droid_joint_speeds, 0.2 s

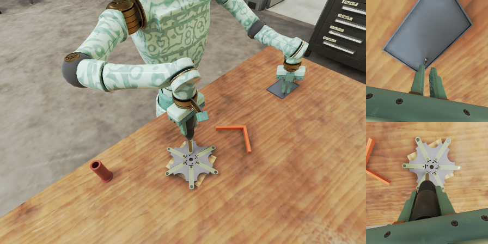R joints 97 56 -88 102 123 -109 75, 505 -299 204, 3 1 -100, 10 -100 0, 35. L joints 43 30 -31 87 75 -116 3, 557 276 39, 18 0 -98, 86 48 16, 11. Torso joints 294. Base. Camera 806 -522 712, -51 34 -79, 63 77 -7

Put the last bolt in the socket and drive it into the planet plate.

[-0.03, 0.00, 0.00, 0.01, -0.04, 0.03, -0.01, 0.77, 0.00, 0.00, 0.00, 0.00, 0.00, 0.00, 0.00, 0.90, 0.000, 0.000, 0.000, 0.00]
